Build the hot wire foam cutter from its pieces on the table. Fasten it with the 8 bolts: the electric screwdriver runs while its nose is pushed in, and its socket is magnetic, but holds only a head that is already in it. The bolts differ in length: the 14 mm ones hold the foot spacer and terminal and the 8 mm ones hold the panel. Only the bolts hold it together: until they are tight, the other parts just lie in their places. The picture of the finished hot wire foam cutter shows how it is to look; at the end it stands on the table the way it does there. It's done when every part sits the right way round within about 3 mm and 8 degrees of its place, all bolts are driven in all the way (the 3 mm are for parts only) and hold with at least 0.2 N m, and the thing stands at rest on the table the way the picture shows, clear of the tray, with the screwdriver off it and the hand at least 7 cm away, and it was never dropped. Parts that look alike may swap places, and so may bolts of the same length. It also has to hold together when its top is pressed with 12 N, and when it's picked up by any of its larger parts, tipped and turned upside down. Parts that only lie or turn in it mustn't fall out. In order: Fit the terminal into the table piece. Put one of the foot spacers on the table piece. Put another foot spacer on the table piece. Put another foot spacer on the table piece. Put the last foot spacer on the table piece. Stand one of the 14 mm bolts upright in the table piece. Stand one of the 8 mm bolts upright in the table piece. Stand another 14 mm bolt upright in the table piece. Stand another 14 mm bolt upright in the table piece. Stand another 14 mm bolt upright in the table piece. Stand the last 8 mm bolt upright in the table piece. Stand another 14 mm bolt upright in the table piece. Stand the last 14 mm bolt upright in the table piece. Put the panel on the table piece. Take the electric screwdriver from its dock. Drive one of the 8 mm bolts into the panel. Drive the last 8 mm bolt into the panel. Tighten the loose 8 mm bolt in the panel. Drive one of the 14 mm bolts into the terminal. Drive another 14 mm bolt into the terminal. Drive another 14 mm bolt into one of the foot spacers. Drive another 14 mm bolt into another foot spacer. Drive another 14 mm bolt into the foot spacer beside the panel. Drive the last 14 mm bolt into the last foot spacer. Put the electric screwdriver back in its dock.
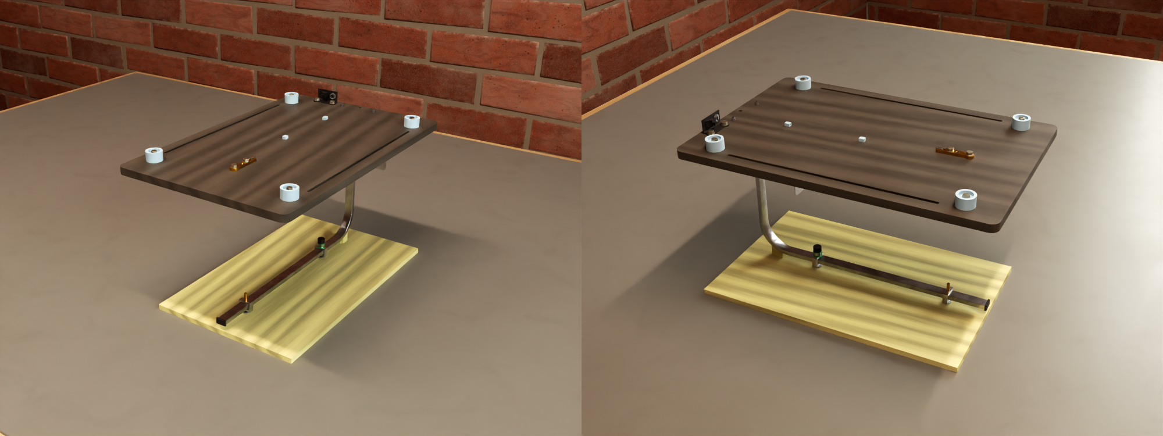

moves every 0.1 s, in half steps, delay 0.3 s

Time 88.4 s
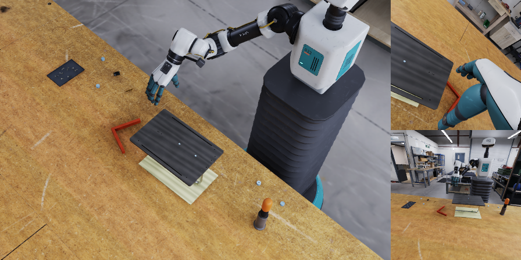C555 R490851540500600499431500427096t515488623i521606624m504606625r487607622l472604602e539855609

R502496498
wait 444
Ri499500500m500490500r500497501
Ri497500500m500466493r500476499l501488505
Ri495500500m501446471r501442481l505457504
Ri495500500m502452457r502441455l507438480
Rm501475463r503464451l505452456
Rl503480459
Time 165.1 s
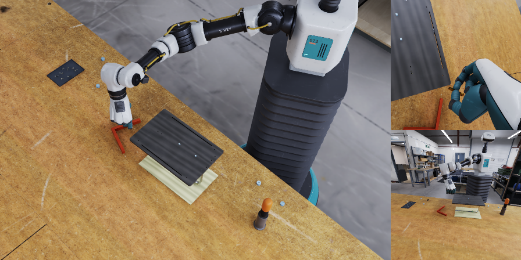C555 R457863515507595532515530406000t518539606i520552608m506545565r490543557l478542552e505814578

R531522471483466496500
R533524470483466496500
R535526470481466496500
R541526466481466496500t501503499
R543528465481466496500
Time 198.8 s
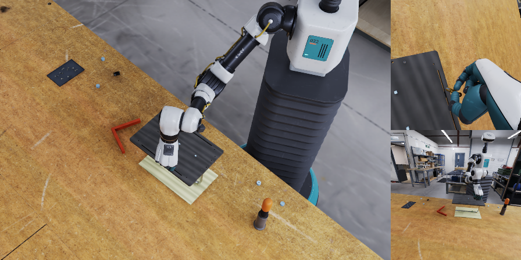C555 R497870477495593537493537407000t518537607i519554608m507543568r490541560l479540555e533845547

hold
hold
hold
hold
B500499497
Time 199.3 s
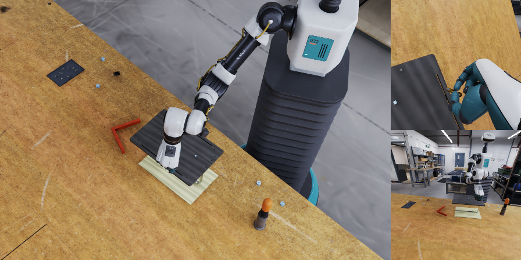C555 R498871476496593536486535407000t518537607i519554608m507543568r490541560l479540555e535846546

B498497485
B496493468
B494489452
B493486442
B492485440
B493487445
R506496497t501503498 B494490457
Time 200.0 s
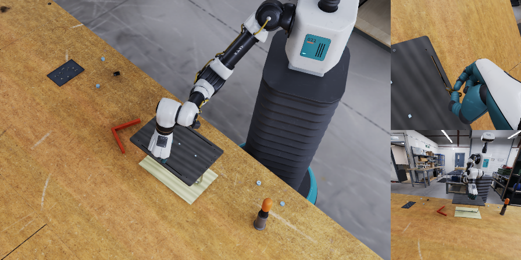C555 R488871489499593536478535409000t518537607i519554608m507543568r490541560l479540555e531846557

B497494475
hold
hold
hold
hold
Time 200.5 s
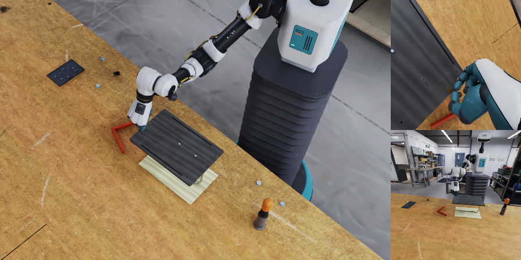C555 R471871521505593535462535414000t518537606i519554608m507543568r490541560l479540555e526846578

hold
hold
Rt500502499
hold
hold
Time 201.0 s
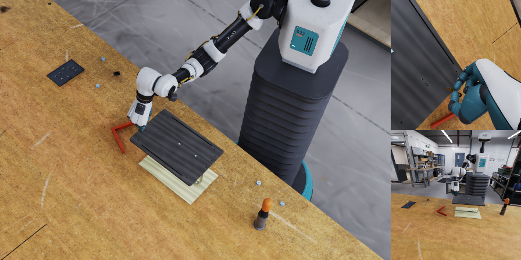C555 R471871520505593536462535414000t518537606i519554608m507543568r490541560l479540555e526846578

hold
hold
hold
hold
hold
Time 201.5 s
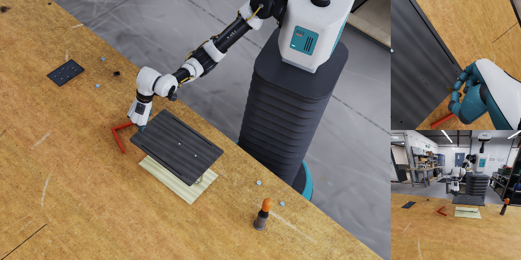C555 R471871520505593536462535414000t518537606i519554608m507543568r490541560l479540555e526846578

hold
hold
Ri501497498
hold
hold
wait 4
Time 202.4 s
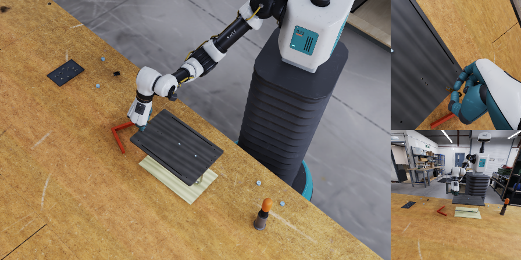C555 R471871520505593536462535414000t518536606i519553608m507544568r490541560l479540555e526846578

hold
R508500501496504504500
R514504501493510509500i500498499
R524510501490514515500
R532514501484518520500
R536516500480520520500
